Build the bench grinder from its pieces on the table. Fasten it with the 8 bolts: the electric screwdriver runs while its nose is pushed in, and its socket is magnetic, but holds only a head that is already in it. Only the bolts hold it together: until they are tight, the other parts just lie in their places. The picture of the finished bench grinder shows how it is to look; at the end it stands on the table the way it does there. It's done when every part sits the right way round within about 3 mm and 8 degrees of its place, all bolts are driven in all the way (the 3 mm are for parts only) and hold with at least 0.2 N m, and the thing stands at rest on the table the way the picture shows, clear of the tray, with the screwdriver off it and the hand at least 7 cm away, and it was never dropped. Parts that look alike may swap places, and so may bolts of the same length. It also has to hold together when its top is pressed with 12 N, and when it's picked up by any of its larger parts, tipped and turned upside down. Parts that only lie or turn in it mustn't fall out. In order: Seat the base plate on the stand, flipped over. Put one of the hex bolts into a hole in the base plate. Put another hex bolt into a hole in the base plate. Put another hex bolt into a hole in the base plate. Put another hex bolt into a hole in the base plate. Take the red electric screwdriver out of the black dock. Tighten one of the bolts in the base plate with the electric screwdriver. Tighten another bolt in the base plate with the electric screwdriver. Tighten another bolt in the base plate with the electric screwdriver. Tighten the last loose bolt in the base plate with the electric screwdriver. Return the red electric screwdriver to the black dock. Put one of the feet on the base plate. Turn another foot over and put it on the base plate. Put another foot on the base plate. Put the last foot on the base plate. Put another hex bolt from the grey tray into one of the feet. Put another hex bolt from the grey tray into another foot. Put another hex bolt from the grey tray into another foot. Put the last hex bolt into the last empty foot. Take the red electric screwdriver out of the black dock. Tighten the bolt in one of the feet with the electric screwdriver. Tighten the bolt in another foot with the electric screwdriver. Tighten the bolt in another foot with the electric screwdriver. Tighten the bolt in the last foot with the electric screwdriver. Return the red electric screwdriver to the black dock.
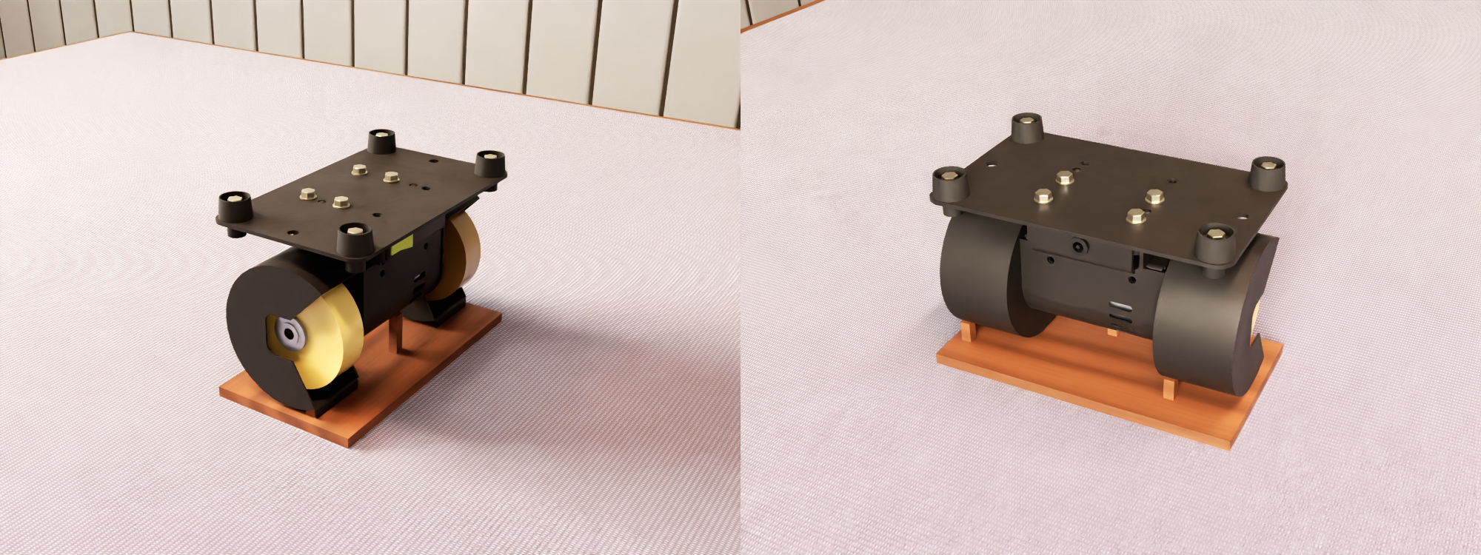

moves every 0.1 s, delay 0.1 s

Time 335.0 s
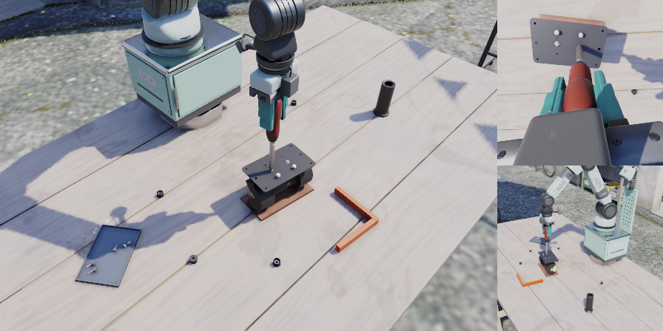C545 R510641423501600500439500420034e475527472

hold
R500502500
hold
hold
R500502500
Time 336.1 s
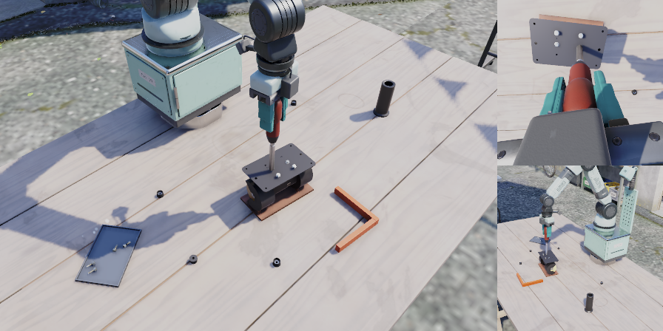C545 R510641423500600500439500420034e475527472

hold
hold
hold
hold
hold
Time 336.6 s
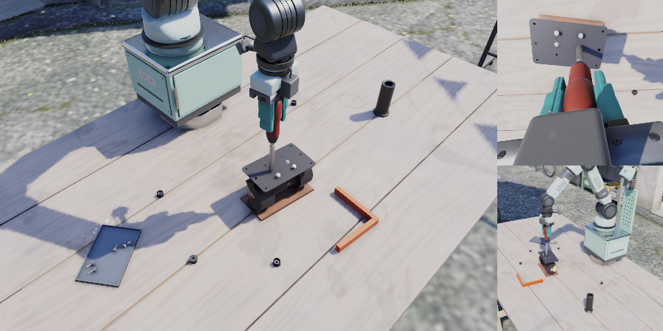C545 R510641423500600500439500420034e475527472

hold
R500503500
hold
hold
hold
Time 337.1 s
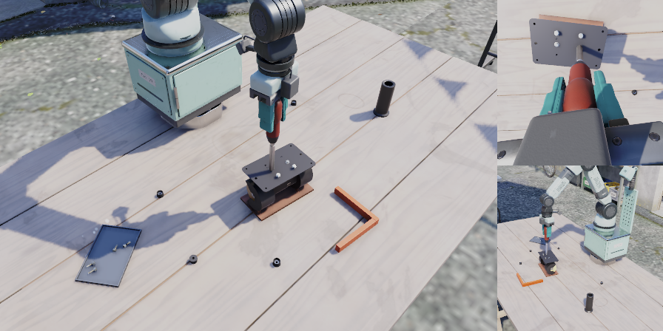C545 R510642423500600500440500420034e475528472

hold
hold
hold
hold
hold
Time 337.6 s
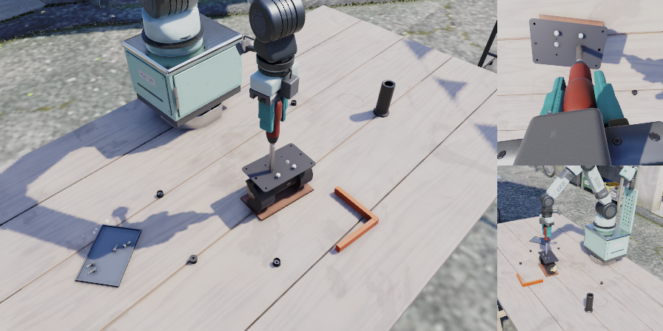C545 R510642423500600500439500420034e475528472

hold
hold
hold
R499501500
R499500501
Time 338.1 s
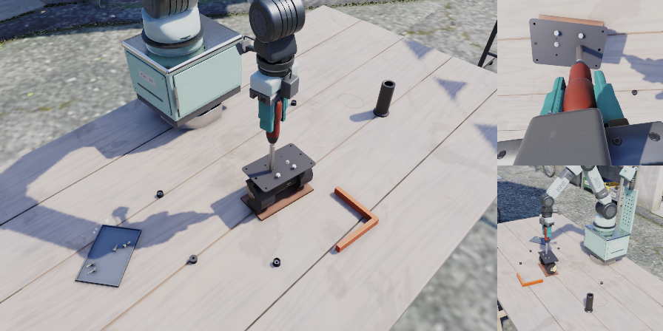C545 R510641423501600500440500420034e475527472

R499500501
R500500500
R500500500
R500499500
hold
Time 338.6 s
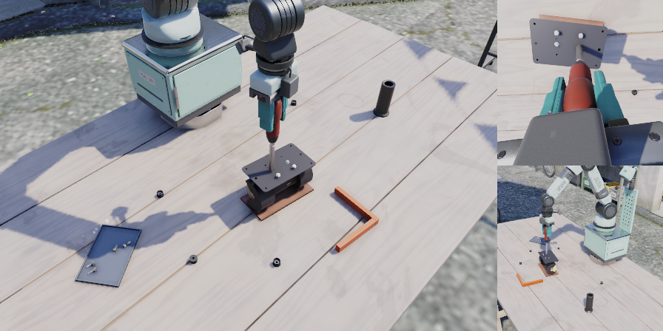C545 R510641423501600500439500420034e475527472

hold
hold
hold
hold
hold
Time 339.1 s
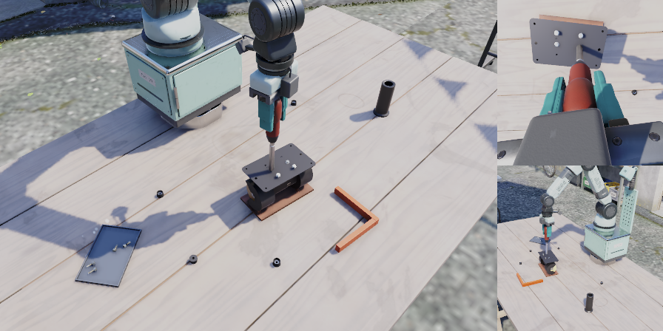C545 R510641423501600500439500420034e475527472

hold
hold
hold
hold
hold
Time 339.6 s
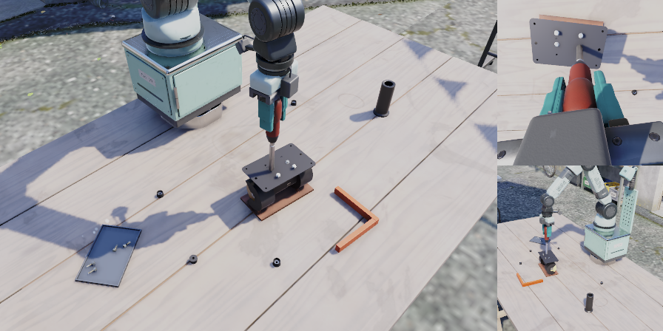C545 R510641423501600500439500420034e475527472

hold
hold
hold
hold
R500501500
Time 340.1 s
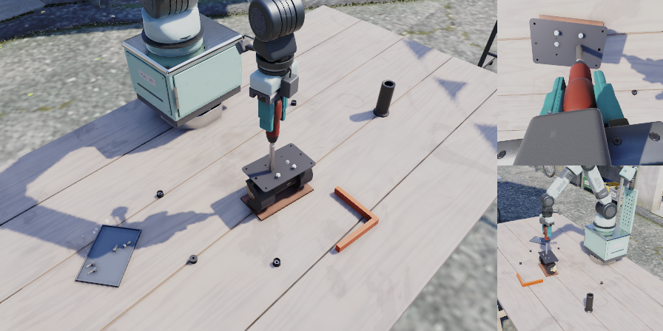C545 R510641423501600500439500420034e475527472

R500502501
hold
R499502501
R499503500
hold
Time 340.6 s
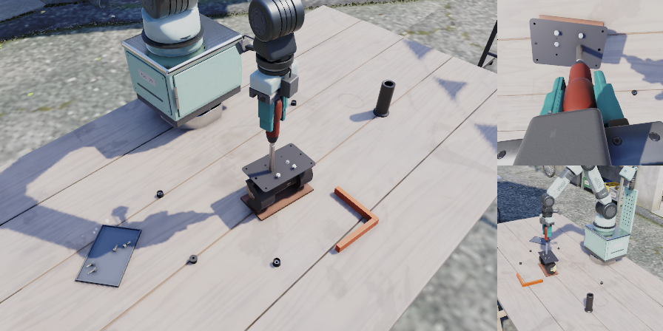C545 R510641423501600500440500420034e475527472

hold
hold
hold
R500503501
hold
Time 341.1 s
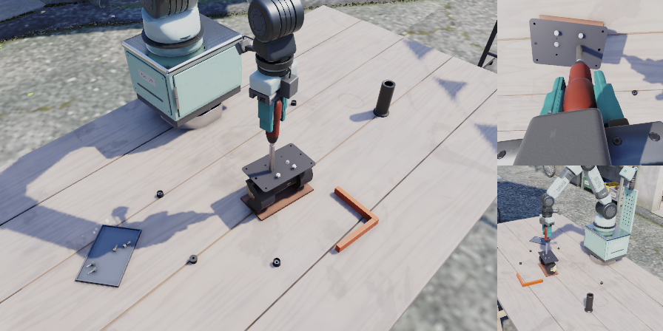C545 R510642423501600500439500420034e475527472

hold
hold
hold
R499503500
hold
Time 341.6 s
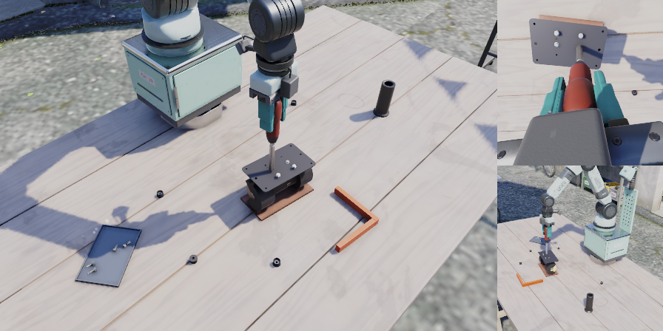C545 R510642423501600500440500420034e475527472

hold
R500503501
hold
hold
hold
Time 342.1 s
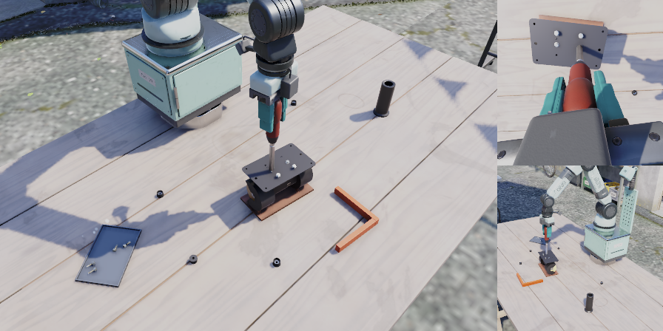C545 R510642423501600500439500420034e475527472

hold
hold
hold
R499504500
hold
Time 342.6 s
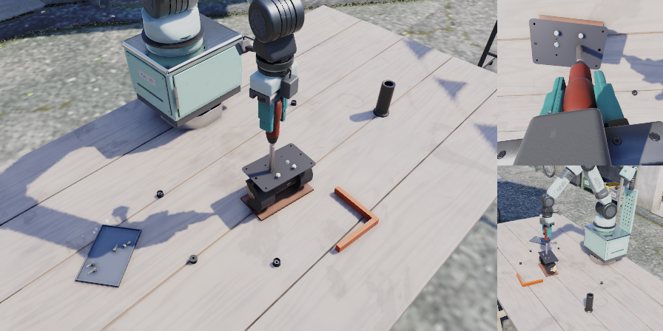C545 R510642423501600500440500420034e475527472

R500503500
R500502501
hold
R499503501
hold
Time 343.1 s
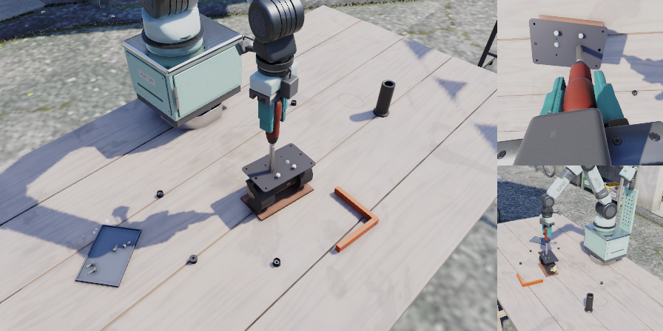C545 R510642423501600500440500420034e475527472

hold
R500503500
hold
hold
hold
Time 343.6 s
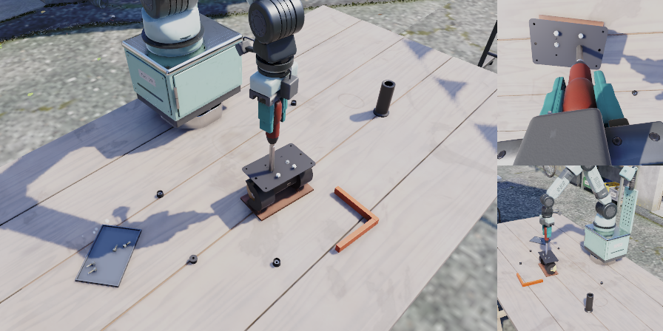C545 R510642423501600500440500420034e475528472

hold
hold
R500503500
R500504500
hold
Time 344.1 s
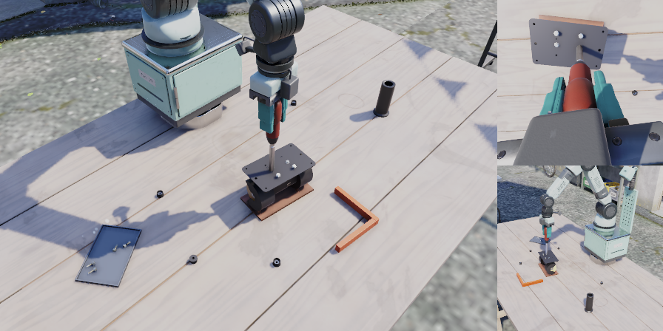C545 R510642423501600500440500420034e475528472

R500503501
R500503502
hold
R500504501
R499504501
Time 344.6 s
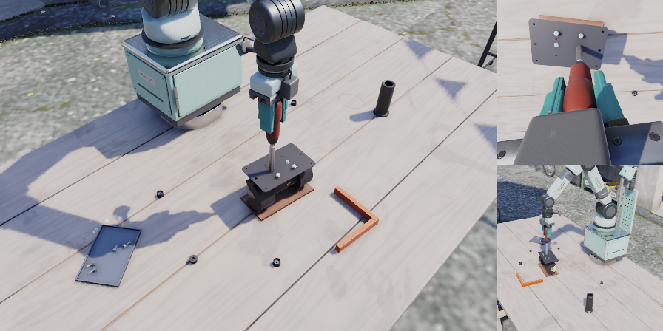C545 R510642423500600500440500420034e475528472

hold
hold
R499503501
R499504500
hold
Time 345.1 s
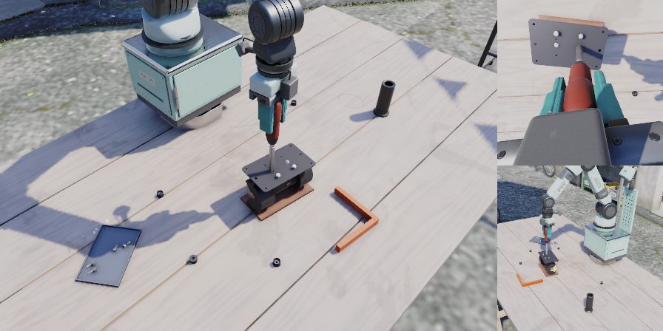C545 R510643423501600500440500420034e475528472

hold
R499503500
R500503500
R500504500
R500505500
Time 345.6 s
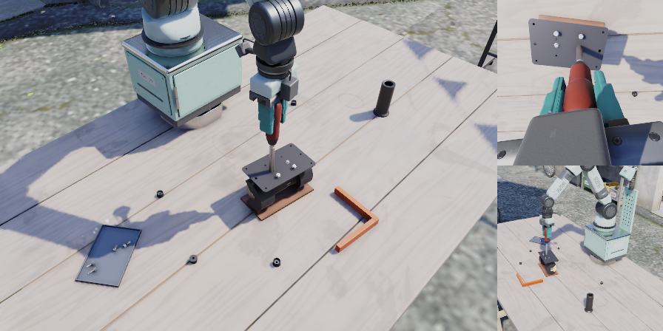C545 R510643423501600500440500420034e475528471

R499503501
hold
R499504501
hold
hold
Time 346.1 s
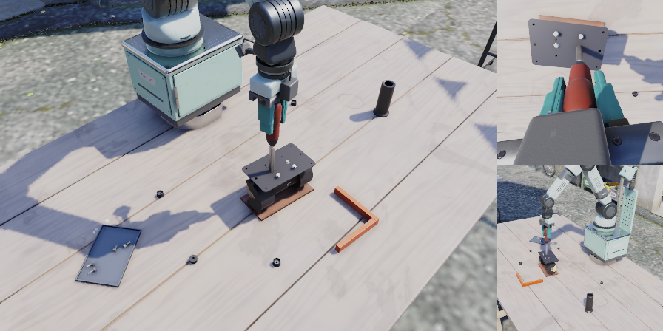C545 R510643423501600500440500420034e475528471

hold
hold
hold
hold
hold
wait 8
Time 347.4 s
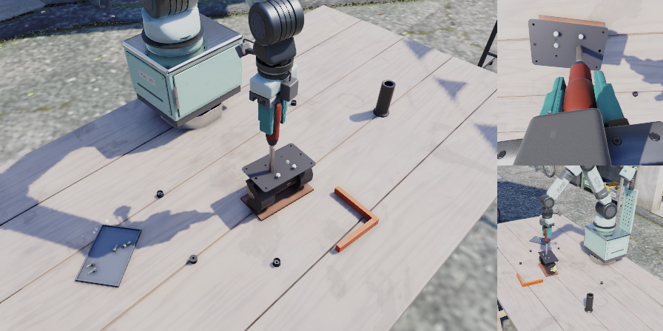C545 R510643423501600500440500420034e475528471

hold
hold
hold
hold
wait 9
R499502501500500501500
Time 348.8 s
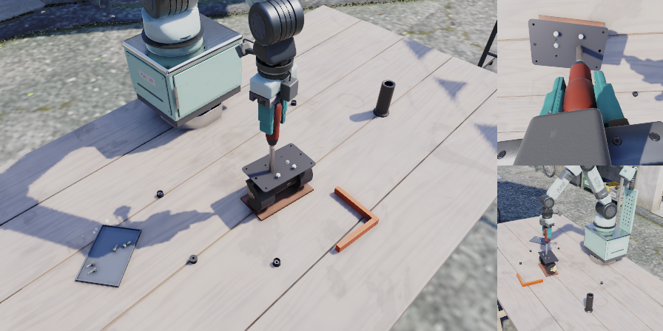C545 R510643423501600500440500420034e475528471

R499499501
R500494500500500501500
R500488499
R503486496
R507490492
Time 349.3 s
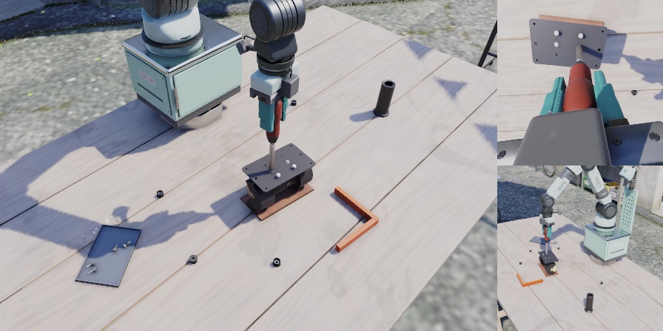C545 R510640423500600500440500420034e475527473

R508496490
R507500491
R504501495
hold
hold
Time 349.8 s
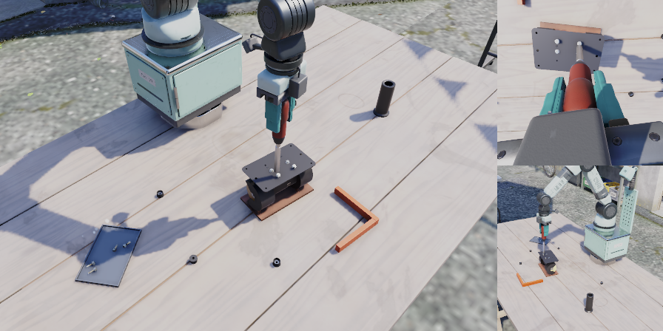C545 R513639419500600500440500420034e476528471

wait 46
R500500499
R501501499
R501502499
R501502499
hold
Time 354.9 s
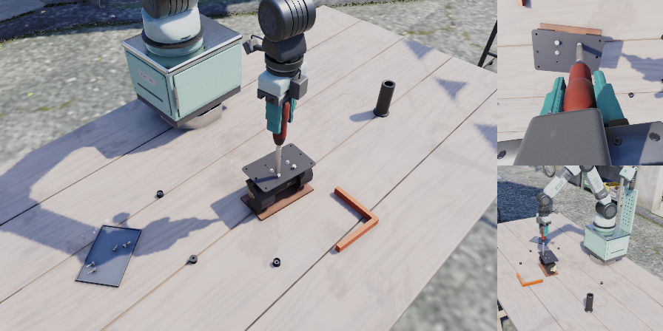C545 R513639419500600500440500420034e477529470

R500501500
R500501500
R500502500
hold
R500502501
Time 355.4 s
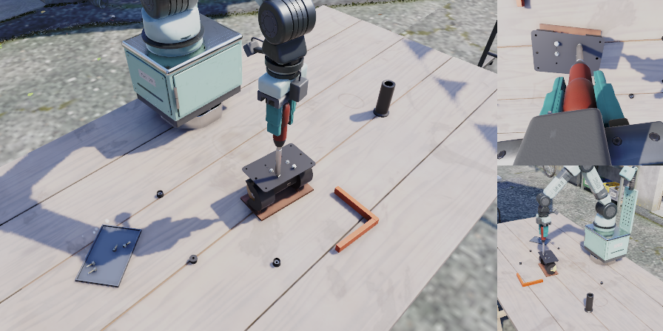C545 R514640419500600499440500420034e477529470

R500502501
hold
R499502501
R500503501
hold
hold
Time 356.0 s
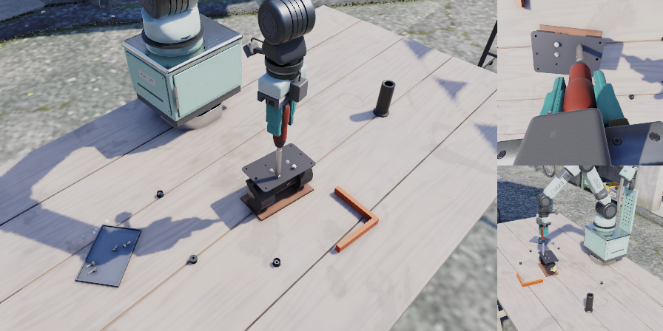C545 R514640419500600499440499420034e477529470

hold
R499503501
hold
hold
hold
hold
hold
hold
R500503501
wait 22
Re498502496
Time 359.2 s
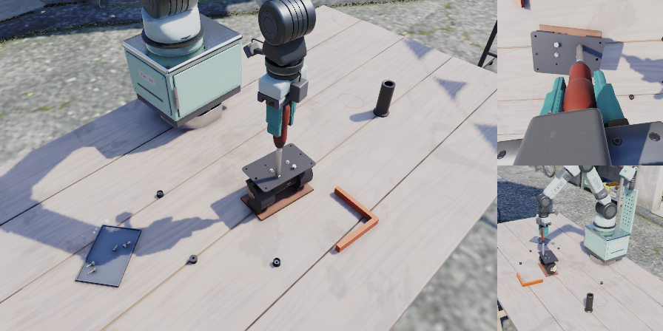C545 R514641419500600499440499420034e477529470

hold
hold
R499502501
R499501502
R499500502
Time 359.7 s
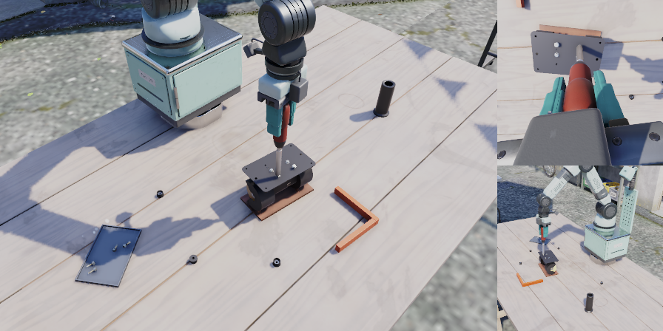C545 R514640419500600499439499420034e476529469

R499500502
hold
R499500502
R500499501
hold
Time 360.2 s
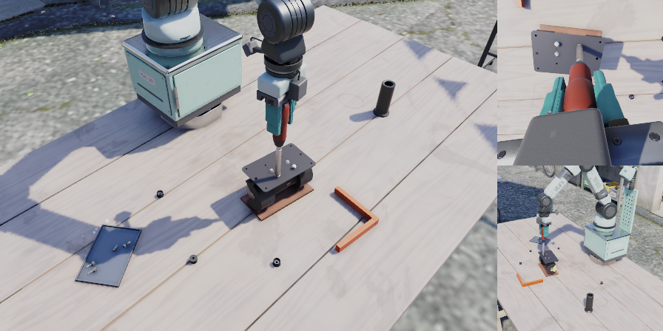C545 R513640419500600499439499420034e476529470

R500500500
hold
R500499500
hold
R500499500
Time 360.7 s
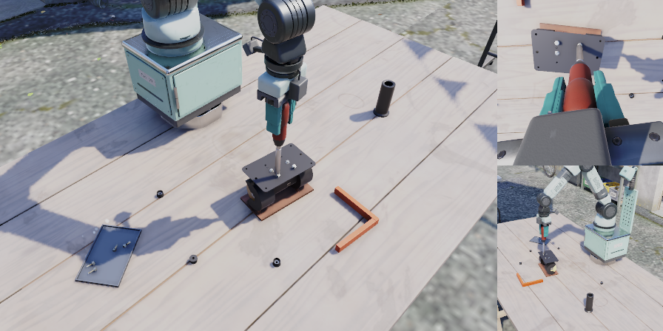C545 R513640419500600500440500420034e476529470

hold
hold
hold
hold
hold
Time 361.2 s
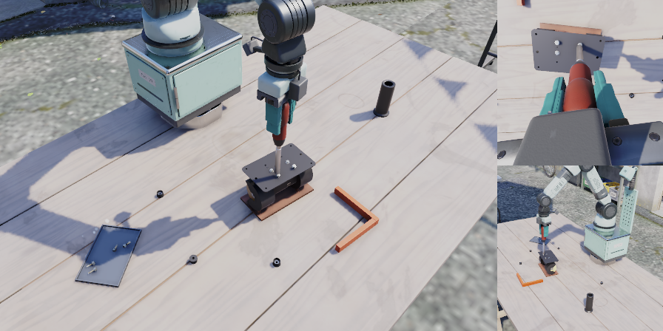C545 R513640419500600500440500420034e476529470

hold
hold
hold
R500500500
R501501499
R501502499
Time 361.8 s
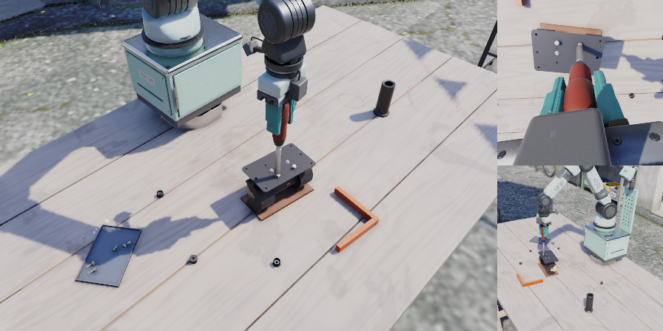C545 R513640419500600499440499420034e476529470

hold
R500502501
R500503501
hold
hold
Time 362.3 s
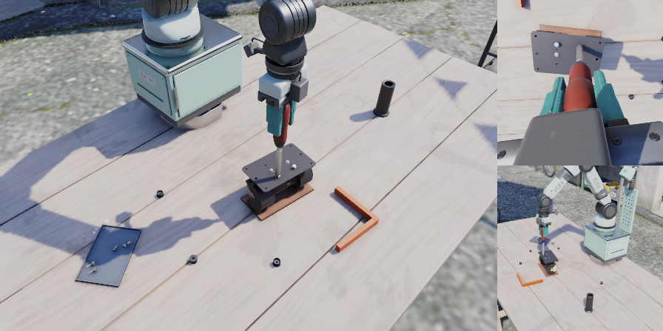C545 R514641419500600499440499420034e476529469

hold
hold
R500503501
hold
hold
hold
hold
hold
R499503501
hold
hold
hold
hold
hold
hold
hold
hold
R500503501
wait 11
R500502501
R500501501
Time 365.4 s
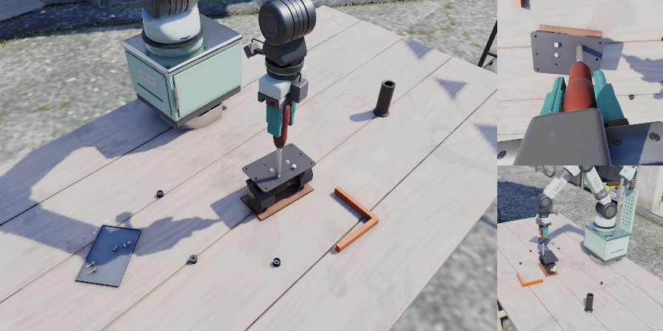C545 R514641419500600499440499420034e477529469

R500499501501500500500
R500496500
R500493500
R500491500
R500492500
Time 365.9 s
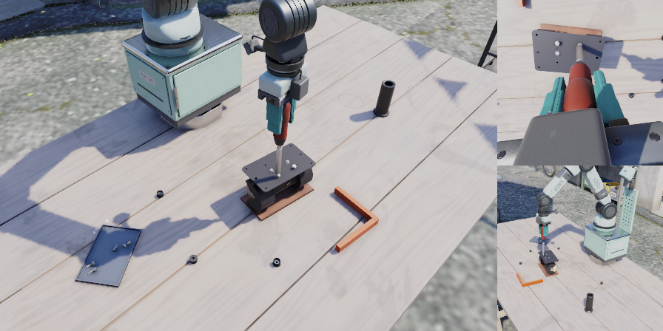C545 R514638419500600500440500420034e476529470

R500495500
R499499500
hold
hold
hold
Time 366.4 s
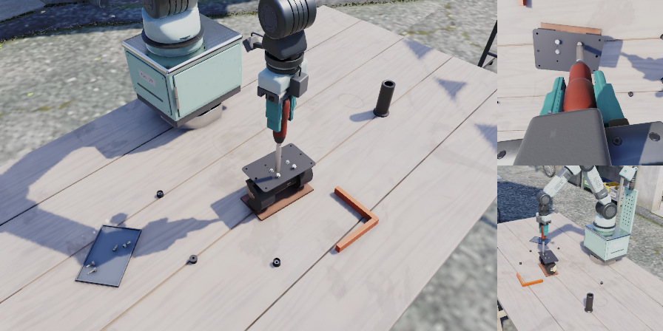C545 R513638419500600500440500420034e475528470

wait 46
R500500501
R501502500
R501502500
R500502500
hold
hold
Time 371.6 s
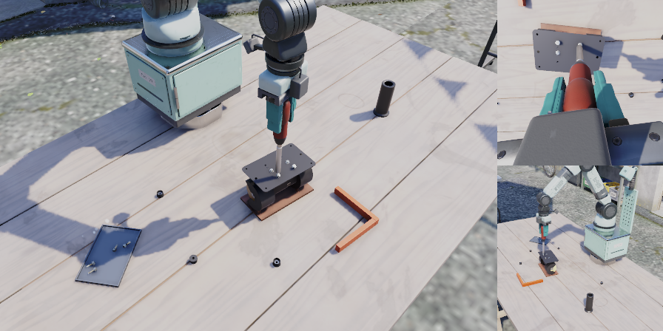C545 R513639419500600500440500420034e476529470

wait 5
R500500500
R500501500
R500502500
R500502500
hold
R500501500
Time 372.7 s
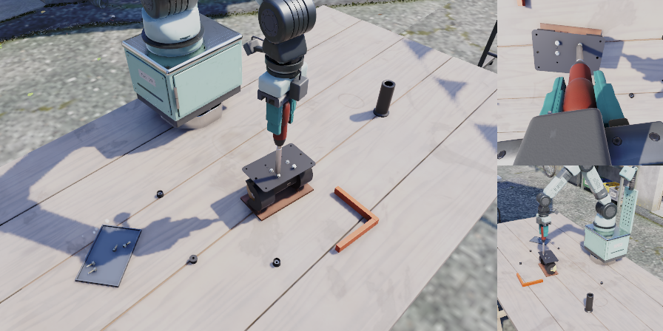C545 R513640419500600500440500420034e476529469

R500501500
R500502500
R500502500
hold
R500502500
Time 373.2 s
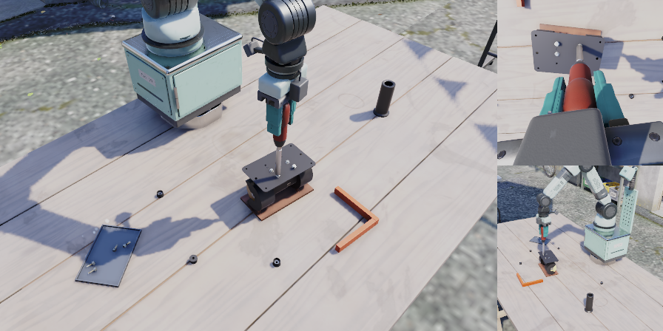C545 R514640419500600500440499420034e476529469

R500503501
hold
hold
hold
R500501499
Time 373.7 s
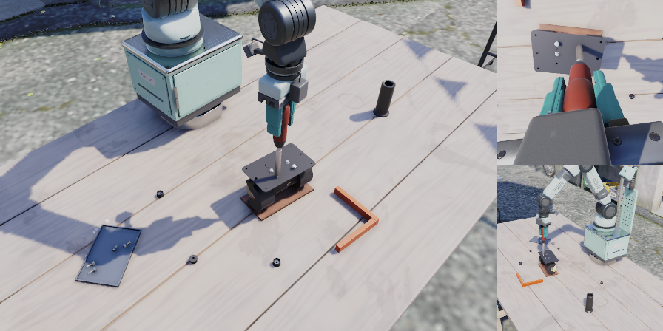C545 R514641419500600500440500420034e477529469

R500501500
R500502500
hold
R500502500
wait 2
R500503500
hold
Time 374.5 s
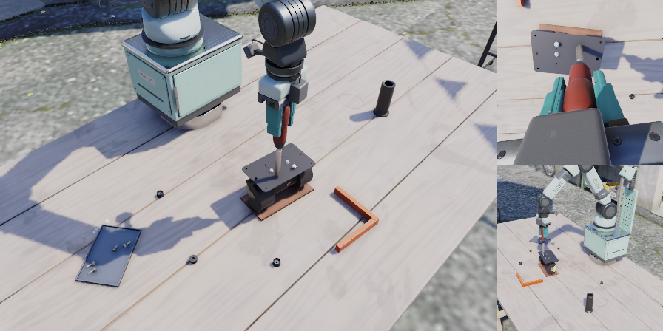C545 R514641419500600500440500420034e477530469

R500502500
hold
hold
hold
hold
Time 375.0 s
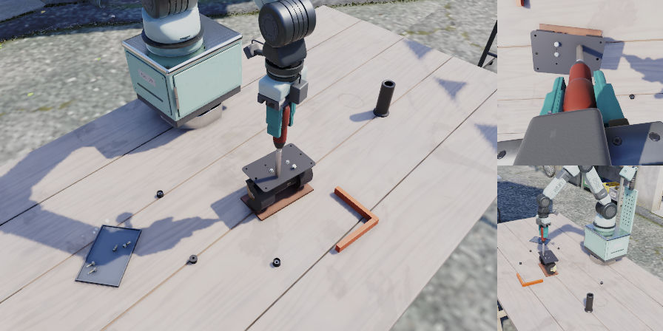C545 R514641419500600500440500420034e477530469

hold
hold
R500503501
hold
R500502500
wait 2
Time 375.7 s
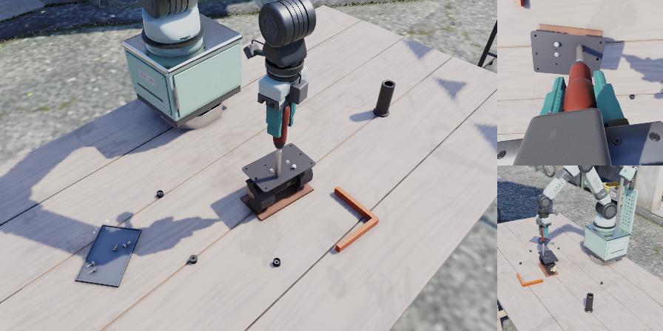C545 R514641419500600500440500420034e477530469

hold
hold
hold
hold
hold
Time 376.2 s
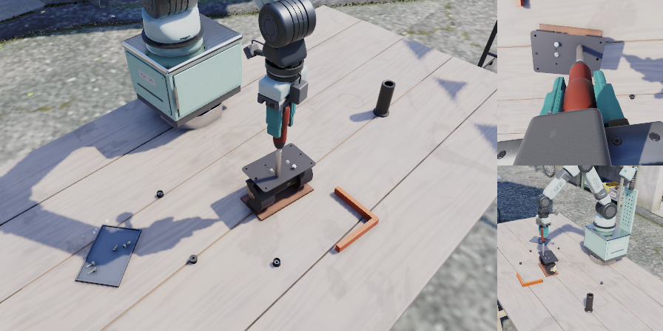C545 R514641419500600500440500420034e477530469

R500503500
hold
hold
hold
hold
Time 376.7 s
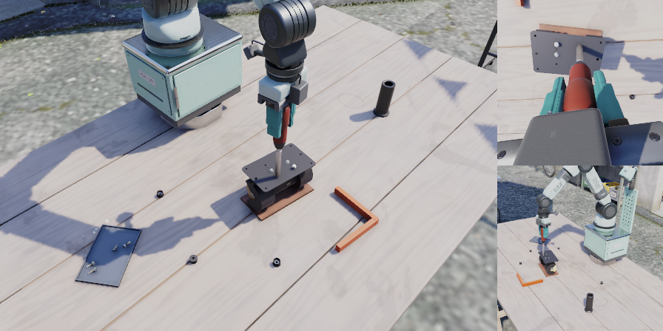C545 R514642419500600500440500420034e477530469

hold
hold
hold
hold
R500501501
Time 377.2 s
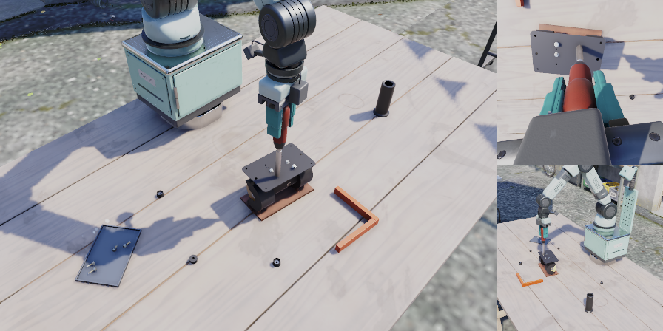C545 R514642419500600500440500420034e477530468

R500500501
R500499500
hold
hold
R500499500
